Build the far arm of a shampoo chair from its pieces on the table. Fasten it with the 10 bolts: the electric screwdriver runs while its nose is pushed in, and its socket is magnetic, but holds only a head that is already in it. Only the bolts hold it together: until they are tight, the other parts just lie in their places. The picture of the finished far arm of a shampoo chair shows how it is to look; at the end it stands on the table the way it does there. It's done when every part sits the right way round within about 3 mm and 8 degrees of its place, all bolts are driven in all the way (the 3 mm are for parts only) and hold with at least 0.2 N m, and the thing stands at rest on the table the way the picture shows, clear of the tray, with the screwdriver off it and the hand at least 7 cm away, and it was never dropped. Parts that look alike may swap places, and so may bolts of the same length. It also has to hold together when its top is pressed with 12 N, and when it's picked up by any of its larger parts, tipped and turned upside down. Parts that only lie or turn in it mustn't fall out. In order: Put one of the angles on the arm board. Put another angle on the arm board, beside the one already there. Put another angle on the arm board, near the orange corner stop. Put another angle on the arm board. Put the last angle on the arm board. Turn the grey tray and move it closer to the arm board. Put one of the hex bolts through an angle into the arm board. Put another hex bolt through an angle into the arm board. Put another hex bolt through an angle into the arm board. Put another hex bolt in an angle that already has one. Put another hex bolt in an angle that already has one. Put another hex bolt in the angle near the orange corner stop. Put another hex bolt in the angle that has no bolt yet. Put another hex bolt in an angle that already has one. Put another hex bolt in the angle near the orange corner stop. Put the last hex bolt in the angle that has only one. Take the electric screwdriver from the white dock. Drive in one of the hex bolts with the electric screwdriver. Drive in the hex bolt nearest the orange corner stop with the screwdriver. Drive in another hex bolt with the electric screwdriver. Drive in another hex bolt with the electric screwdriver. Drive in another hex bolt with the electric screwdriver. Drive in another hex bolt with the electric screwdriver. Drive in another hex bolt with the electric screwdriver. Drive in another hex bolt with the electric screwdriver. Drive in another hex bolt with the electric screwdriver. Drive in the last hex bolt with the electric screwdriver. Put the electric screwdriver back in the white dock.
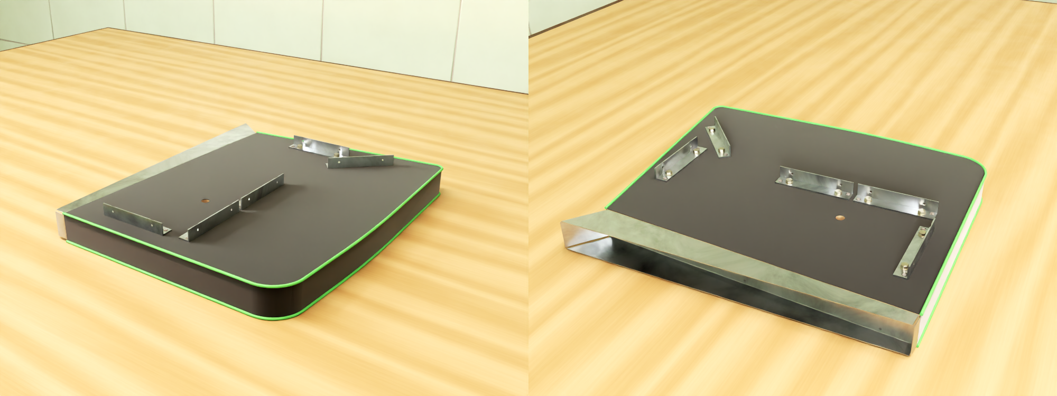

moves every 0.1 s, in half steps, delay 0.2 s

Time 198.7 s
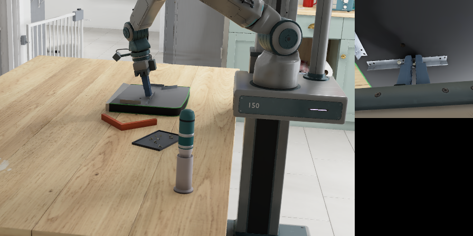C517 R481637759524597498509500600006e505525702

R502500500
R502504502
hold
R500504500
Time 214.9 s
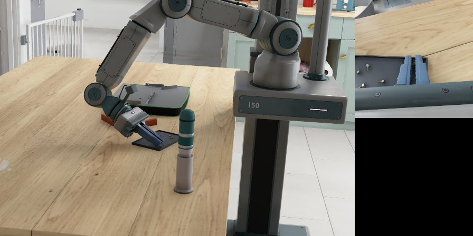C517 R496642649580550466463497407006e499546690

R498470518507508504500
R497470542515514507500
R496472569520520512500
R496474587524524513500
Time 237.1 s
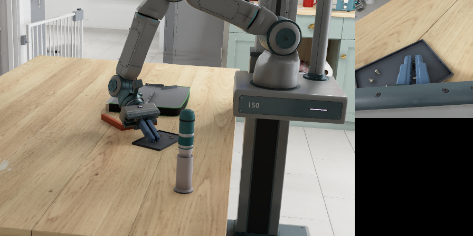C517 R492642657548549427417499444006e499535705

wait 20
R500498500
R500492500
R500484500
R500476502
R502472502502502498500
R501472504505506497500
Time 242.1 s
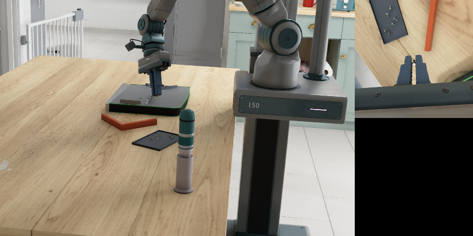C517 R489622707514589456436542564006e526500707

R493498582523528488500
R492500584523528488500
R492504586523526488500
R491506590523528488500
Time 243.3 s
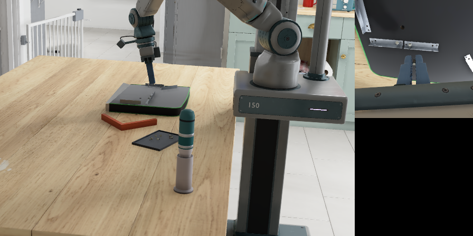C517 R483627764522597492499508600006e509517709

R499518506
hold
hold
hold
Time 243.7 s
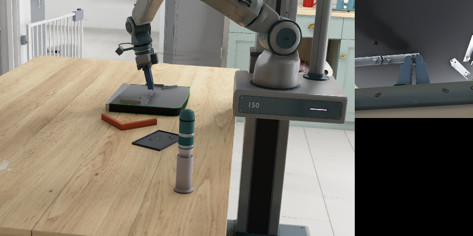C517 R482634771524597498509500600006e504525711

hold
hold
R500500500500502500500
hold
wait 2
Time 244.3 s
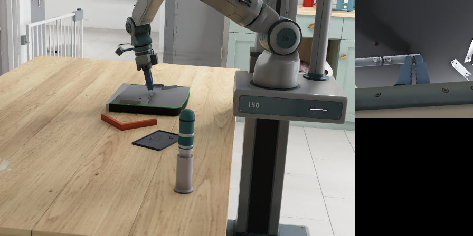C517 R482634771524597498509500600006e504525711

hold
R500502500
R500508500
R500512500
R500510500
R502506500
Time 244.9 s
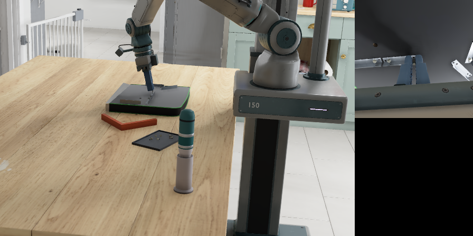C517 R482635771524597498509500600006e504525711

R502504500
R500506500
hold
R500504500
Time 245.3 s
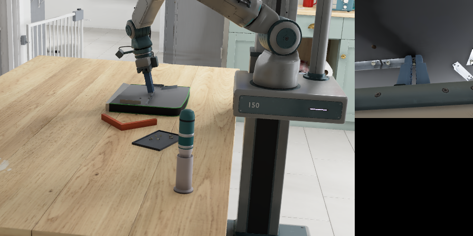C517 R482636771524597498509500600006e503526711

hold
hold
hold
R500498500
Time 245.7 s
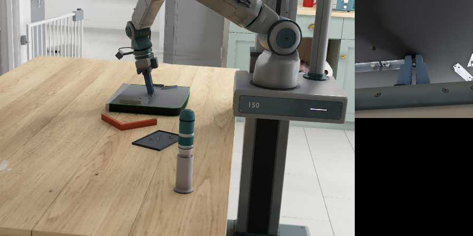C517 R482637771524597498509500600006e503527711

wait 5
R500500500500500500509
R500504500
R500506500500500498500
R498504500500500498509
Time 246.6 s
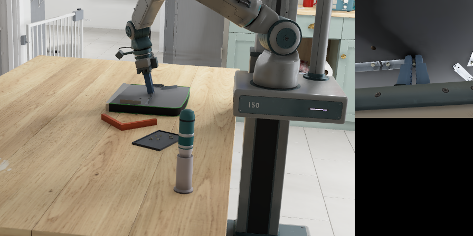C517 R482637771524597498509500600006e503527711

R498500500502500500514
R500500500502500500504
R502500500500500500497
hold
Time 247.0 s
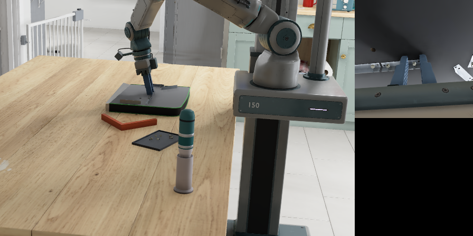C517 R482638771525597499509499600021e502527711

R500500500500500500497
hold
hold
R500500500500500500497
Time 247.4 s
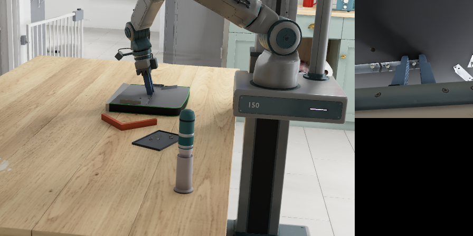C517 R482638771525597499509499600018e502527711

hold
R500496500
R500492500
R500484500
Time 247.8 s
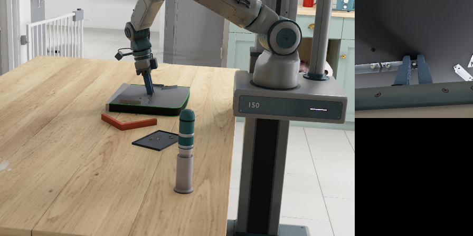C517 R482638771525597499509499600012e502528711

R498478500
R496476499
R496478501
R498486502
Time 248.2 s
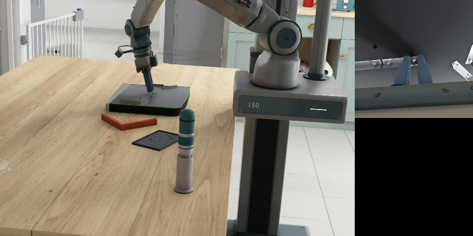C517 R482635771525597499509499600012e503526710

R500496500
hold
hold
Re498508491
hold
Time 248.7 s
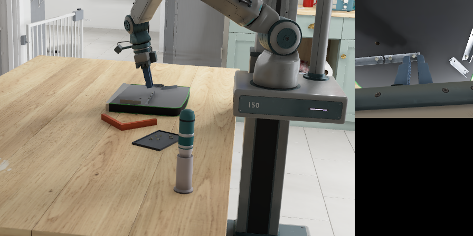C517 R481632771525597499509499600012e504524710

hold
hold
hold
hold
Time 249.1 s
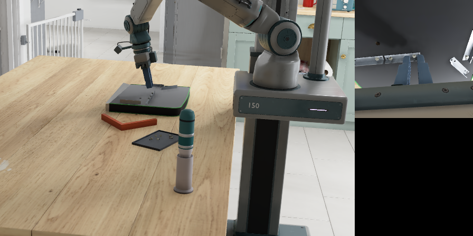C517 R481632771525597499509499600012e504525709

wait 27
R497492495498498500500
R490476481494498501500
R478468461487496503500
R463472433479494504500
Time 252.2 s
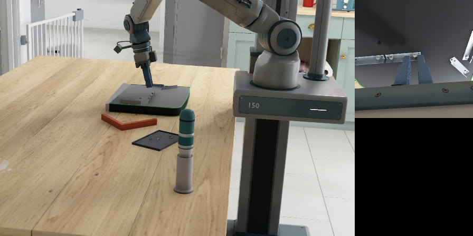C517 R481631770525597498509500600012e504525709

R453480412474494505504
R451488402474494507500
R458492397476494509500
R467496395477496512500
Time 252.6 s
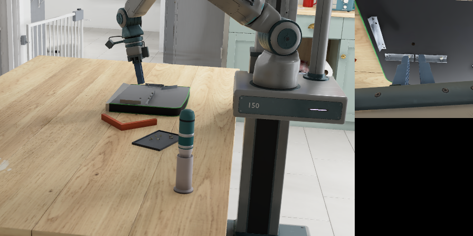C517 R474626757523596486505513599016e507521708

R474496392476496515500
R480498393478494518500
R486502393479494522500
R496506391482494527500
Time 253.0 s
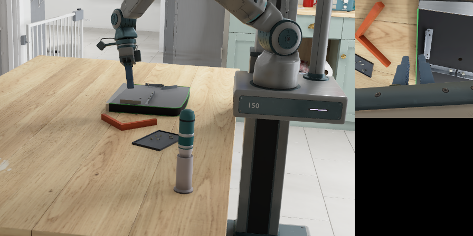C517 R466625735516594470499530595016e510517705

R506508393483494531500
R513508401487492532500
R519508412491490535500
R523508419493490535500
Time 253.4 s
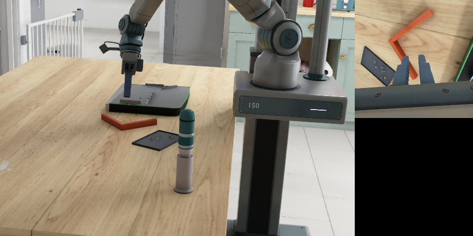C517 R465626711500591458488542590016e517510701

R528508426495490536500
R531510433497488534500
R531510441497488534500
R530510445499488535500e509502469
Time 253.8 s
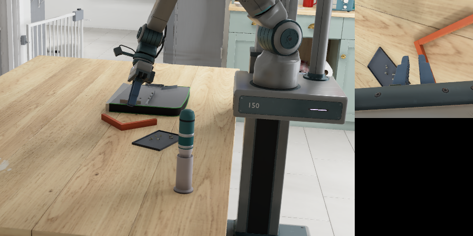C517 R471628692478585451468541586016e523504700

R530510445501486535500
R531512449501486535500
R530514453501486535500
R528516457501486535500
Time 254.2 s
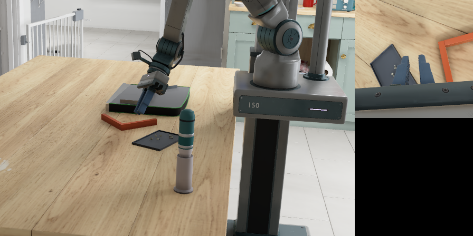C517 R478630679462577448450531581016e526503694

R527516459501486535500
R526518465503484533500
R523520468503484533500
R520522474503484533500
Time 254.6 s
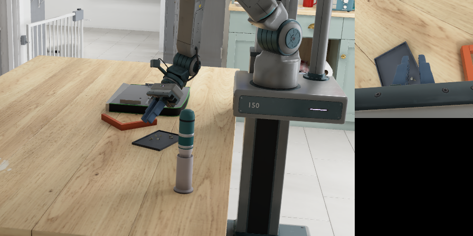C517 R484633670450566444436515575016e524510682

R516522481502486527500
R510520490501492515500
R505514495
R500506498
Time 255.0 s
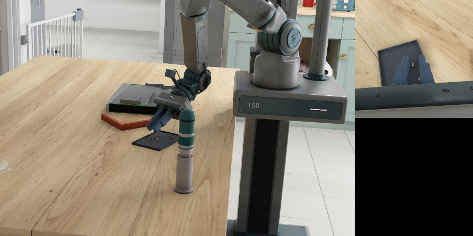C517 R489638665443556440427499568016e521523671

R500502500
hold
hold
hold
hold
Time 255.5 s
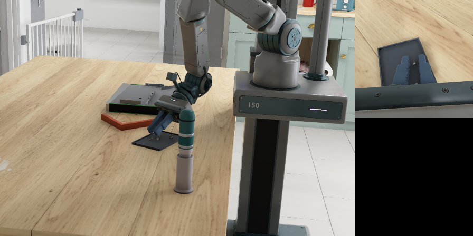C517 R489639665443556440427498568016e520526670

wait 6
R498502498500500500495
R493508492
R488512487498498498500
R490512488
R495510495
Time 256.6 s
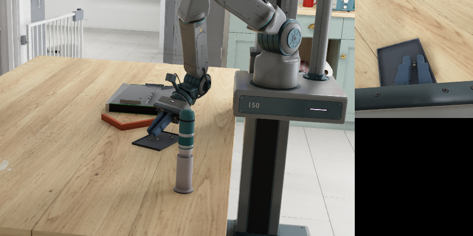C517 R488640664443556440427498568011e520526670

R498510498
R498508498
hold
hold
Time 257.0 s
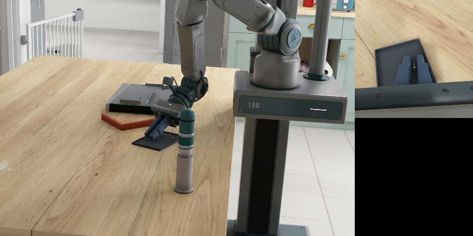C517 R487642663444556439426500567011e519528669

R504500503
R505500505
R507502508
R507502508
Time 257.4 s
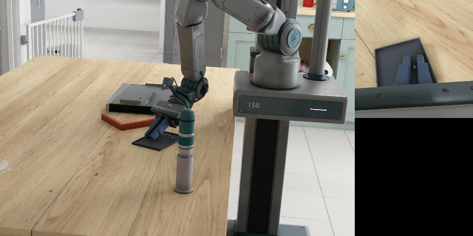C517 R487642663444556439426500567011e518529669

hold
R502504502500500500489
R500504500
hold
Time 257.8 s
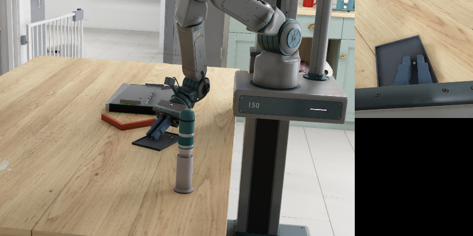C517 R488642664444556439426499567010e518529669

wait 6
Re490494518
hold
hold
hold
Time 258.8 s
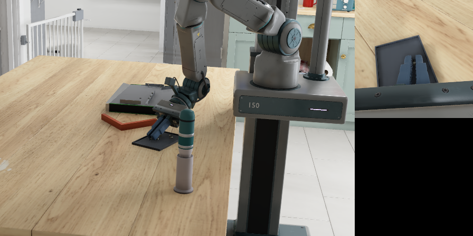C517 R488642664444555439426499567006e517529671

hold
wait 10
R500502500
R500496498
R500488498
